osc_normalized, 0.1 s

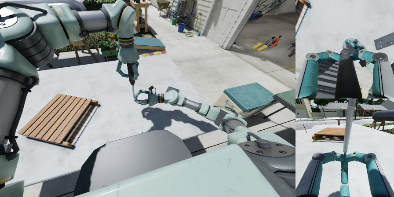R 501 -44 867, 33 93 -14, 79 -35 -50, 0, tips 0 -7 133, 6 5 133, -7 4 133. L 517 -46 1028, -10 3 -100, 75 -66 -9, 27, tips 0 24 132, 17 -9 132, -20 -10 132. Base. Head -15 50. Camera 102 -22 1352, 61 -16 -77, -26 -97 0

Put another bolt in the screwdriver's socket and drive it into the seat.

[-0.002, 0.000, 0.001, 0.000, 0.000, 0.000, 1.00, 0.000, 0.000, 0.000, 0.000, 0.000, 0.000, 0.000, 0.000, 0.000, -0.049, -0.002, -0.002, 0.006, -0.089, 0.059, 0.82, 0.000, 0.000, 0.000, 0.000, 0.000, 0.000, 0.000, 0.000, 0.000, 0.000, 0.000, 0.000, 0.000, 0.000]
